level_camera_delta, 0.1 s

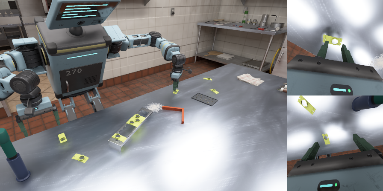R -420 469 556, 0 100 0, -80 0 -60, 110. L 230 562 1105, -1 100 0, -44 0 -90, 42. Base. Camera 601, 0 49 87, 100 0 0

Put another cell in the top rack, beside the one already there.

R500500500500500500500 L501505500500500500491 B500500500
